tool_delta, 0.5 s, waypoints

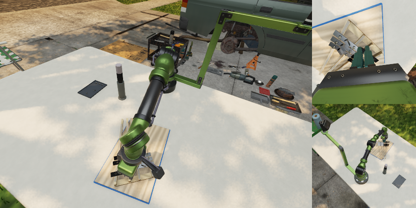R -45 518 192, -8 100 3, -37 0 -93, 10. Camera 562, 6 69 72, 100 -8 0

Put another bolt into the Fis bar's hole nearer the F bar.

R485492477499502502503
